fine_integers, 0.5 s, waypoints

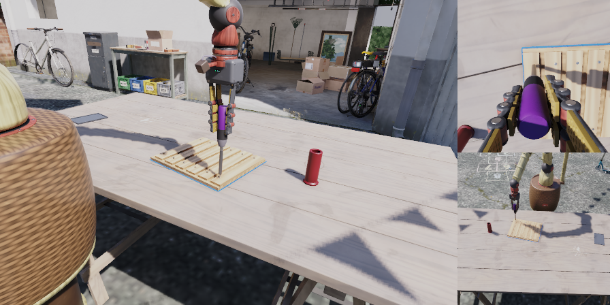R 447 -320 184, 0 0 -100, 19 98 0, 30. Base. Camera -214 -667 437, 82 40 -41, 46 -89 4
44651,-32032,18416,-3060,-31261,40,2957,0,0,0

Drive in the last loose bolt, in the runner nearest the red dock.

44651,-32032,16616,-3174,-31202,47,0,-5,-78,-2
